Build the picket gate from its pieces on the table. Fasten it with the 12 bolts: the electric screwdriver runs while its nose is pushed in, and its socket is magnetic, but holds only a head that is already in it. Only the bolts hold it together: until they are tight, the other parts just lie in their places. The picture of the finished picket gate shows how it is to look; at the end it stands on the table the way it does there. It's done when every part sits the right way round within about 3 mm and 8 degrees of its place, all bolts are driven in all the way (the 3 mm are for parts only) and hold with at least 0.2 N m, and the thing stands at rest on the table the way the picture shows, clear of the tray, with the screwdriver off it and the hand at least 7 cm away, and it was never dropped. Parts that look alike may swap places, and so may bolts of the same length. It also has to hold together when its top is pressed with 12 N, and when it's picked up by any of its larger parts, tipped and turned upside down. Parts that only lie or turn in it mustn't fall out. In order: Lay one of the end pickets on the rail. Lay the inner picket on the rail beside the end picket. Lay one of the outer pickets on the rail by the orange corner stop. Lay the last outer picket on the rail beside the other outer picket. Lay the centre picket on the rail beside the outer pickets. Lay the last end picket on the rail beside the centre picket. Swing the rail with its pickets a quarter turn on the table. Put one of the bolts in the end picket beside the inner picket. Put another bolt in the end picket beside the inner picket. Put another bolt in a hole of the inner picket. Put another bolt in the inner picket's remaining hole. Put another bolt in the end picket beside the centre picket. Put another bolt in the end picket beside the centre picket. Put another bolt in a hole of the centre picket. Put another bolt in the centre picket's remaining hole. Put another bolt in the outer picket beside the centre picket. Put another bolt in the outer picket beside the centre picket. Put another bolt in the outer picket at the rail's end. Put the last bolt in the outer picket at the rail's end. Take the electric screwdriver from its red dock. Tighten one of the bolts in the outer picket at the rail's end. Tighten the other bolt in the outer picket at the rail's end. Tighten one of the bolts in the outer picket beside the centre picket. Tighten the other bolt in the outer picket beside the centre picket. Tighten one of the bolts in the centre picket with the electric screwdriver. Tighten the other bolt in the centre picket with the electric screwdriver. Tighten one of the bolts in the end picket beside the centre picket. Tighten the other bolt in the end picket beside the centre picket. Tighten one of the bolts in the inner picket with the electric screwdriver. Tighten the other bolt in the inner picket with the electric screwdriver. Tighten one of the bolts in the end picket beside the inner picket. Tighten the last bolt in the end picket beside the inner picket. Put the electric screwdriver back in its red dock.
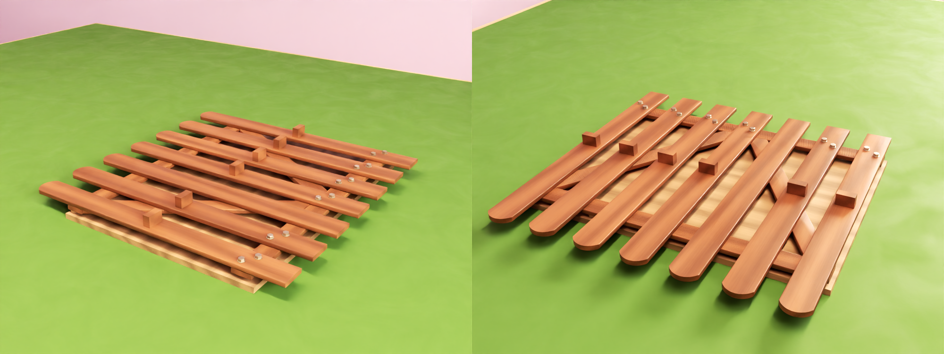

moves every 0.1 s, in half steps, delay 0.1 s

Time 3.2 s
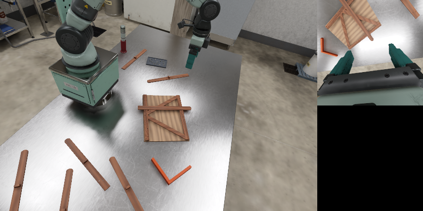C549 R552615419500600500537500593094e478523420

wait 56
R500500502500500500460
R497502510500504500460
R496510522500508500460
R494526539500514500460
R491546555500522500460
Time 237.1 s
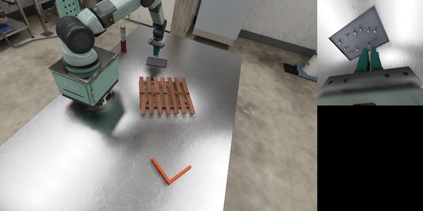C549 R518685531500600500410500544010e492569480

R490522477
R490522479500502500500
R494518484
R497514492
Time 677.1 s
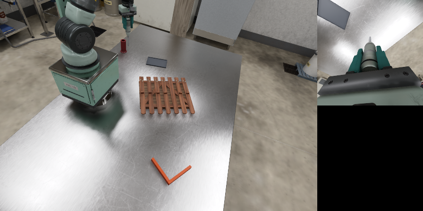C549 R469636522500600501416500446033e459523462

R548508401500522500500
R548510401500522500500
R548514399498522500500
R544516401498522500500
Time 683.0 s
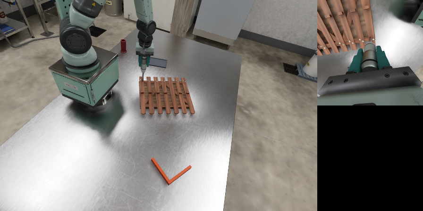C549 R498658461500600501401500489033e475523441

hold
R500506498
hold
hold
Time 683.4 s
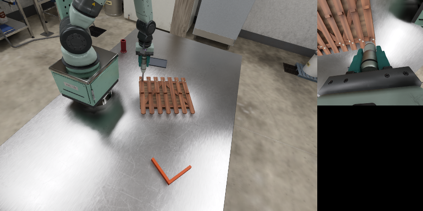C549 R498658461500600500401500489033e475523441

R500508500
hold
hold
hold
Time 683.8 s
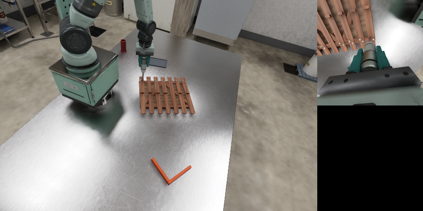C549 R498658461500600500401500489033e475523441

hold
hold
hold
hold
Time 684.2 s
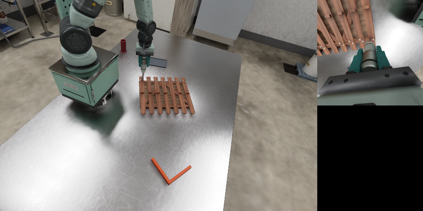C549 R498658461500600500401500489033e475524441

hold
hold
hold
R498508498
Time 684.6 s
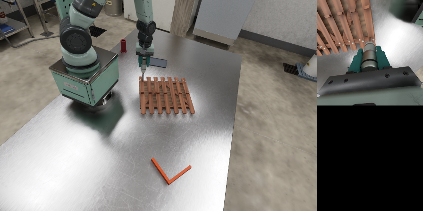C549 R498658461500600500401500489033e475524441

hold
hold
R500506500
hold
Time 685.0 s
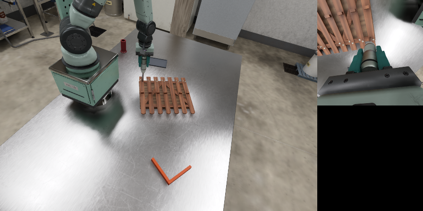C549 R498658461500600500401500489033e475524441

hold
R500508498
hold
hold
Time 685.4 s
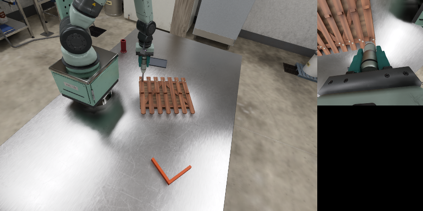C549 R498658461500600500401500489033e476524441

hold
hold
hold
hold
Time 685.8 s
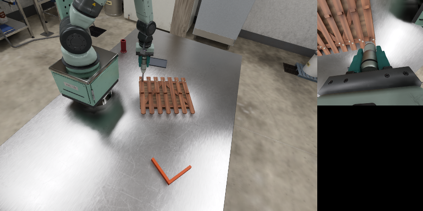C549 R498658461500600500401500489033e476524441

hold
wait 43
R498506500
R500502500
R500494500
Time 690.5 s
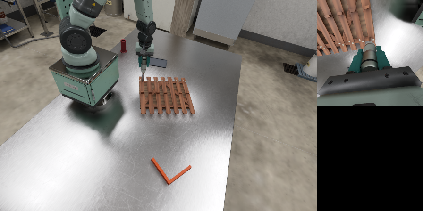C549 R498658461500600500401500489033e476524441

R500494496504500502500
R501498490510500501500
R502500480516500502500
R501502474522500502500
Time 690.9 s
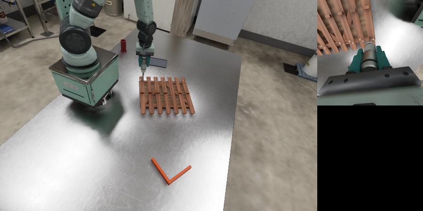C549 R498657460500600504401500489033e476523438

R503502470524500502500
R505504467524500502500
R505506467522502504500
R503506470522502502500
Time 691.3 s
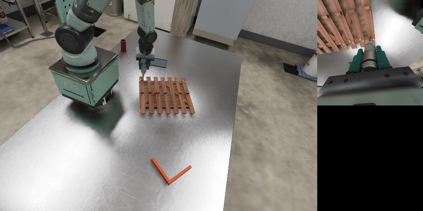C549 R499658455497597522401500489033e482526415

R503506470522500502500
R503508472520500502500
R502508476516500500500
R502506482514500499500
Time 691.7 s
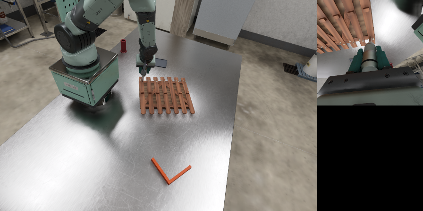C549 R499660449495592539401499489033e484534390

R503500490
R502494498502500500500
R500490500
R500488500
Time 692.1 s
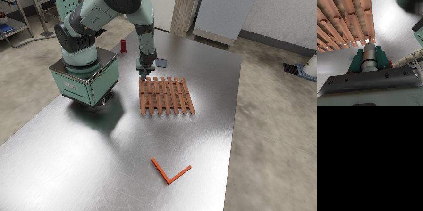C549 R499660447495589545401500489033e483538382

R498488502498500500500
R497486506494502499500
R494482517486500499500
R491478527480500498500
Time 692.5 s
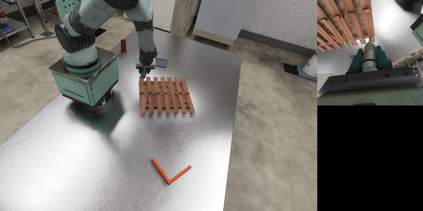C549 R499658447496590544401500490033e481535384

R489476535474500497500
R488476541468500497500
R486476546466500497500
R488480545467500495500
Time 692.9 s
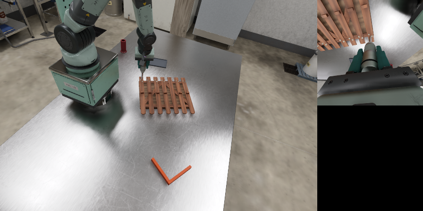C549 R497653454497597526401500489033e477523409

R490484541474500497500
R491488535478500496500
R492494523484500498500
R495498515490500499500
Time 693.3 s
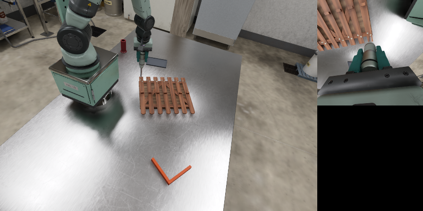C549 R495650462500600506401500490033e470518432

R497502506
R498500502498498500500
hold
hold
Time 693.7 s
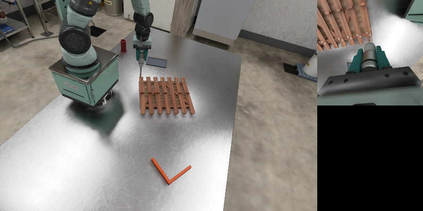C549 R494650464500600501401500490033e469519436

hold
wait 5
R500500500
R500508496
R499514492
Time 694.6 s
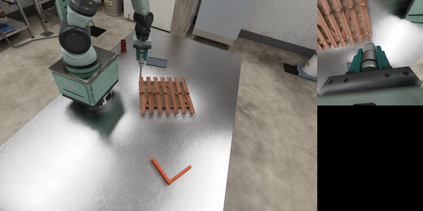C549 R494650464500600501401500489033e469519436

R499518492
R500522496
R500522500
R500520500
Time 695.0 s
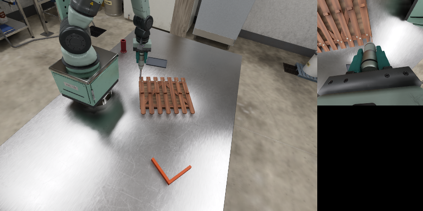C549 R494654463500600501401500489033e472521438

R500516500
R500512500
R500508500
R498504500
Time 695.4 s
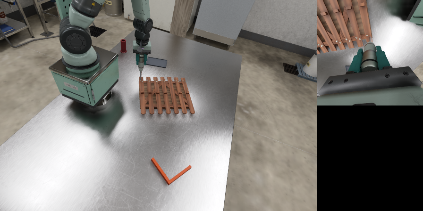C549 R494657463501600501401501489033e474522441

hold
R498506498
hold
hold
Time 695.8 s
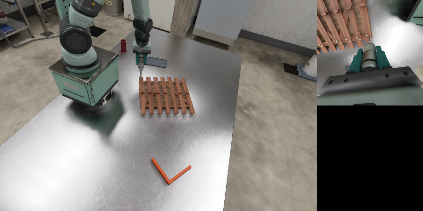C549 R494657463501600501401501489033e474522441

R498506500
hold
R498508500
hold
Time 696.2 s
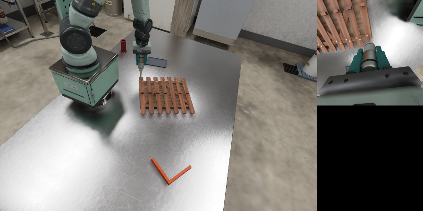C549 R494657463501600501401501489033e474522441

hold
hold
hold
hold
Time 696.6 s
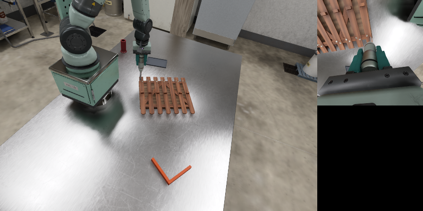C549 R494657463501600501401501489033e474522441

hold
R500508500
hold
hold
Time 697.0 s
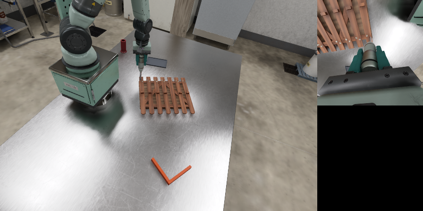C549 R494658463501600500401501489033e474523441

hold
hold
hold
hold
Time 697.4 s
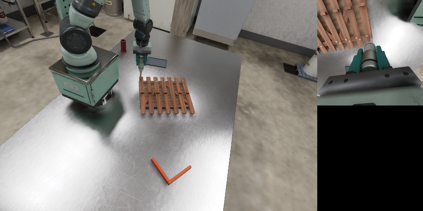C549 R494658463500600500401500489033e474523441

hold
R498506500
R498508500
hold
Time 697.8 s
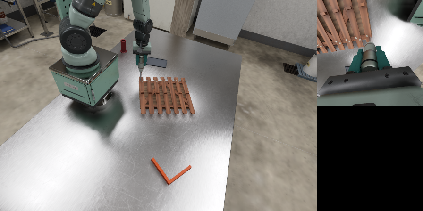C549 R494658463501600500401501489033e474523441

hold
R498506498
hold
hold
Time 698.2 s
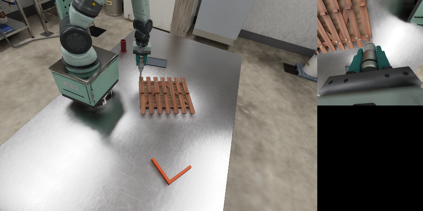C549 R494658463501600500401501489033e474523442

R500508500
hold
hold
R498506498
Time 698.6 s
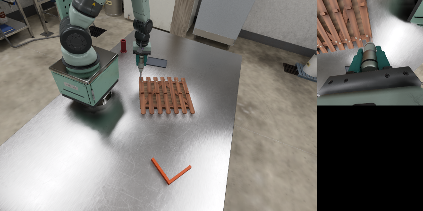C549 R494658463500600500401501489033e474523441

hold
hold
hold
R498508500
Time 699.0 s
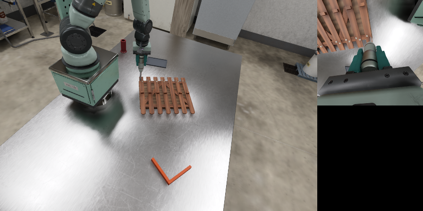C549 R494658463501600501401501489033e474523442

hold
hold
hold
hold
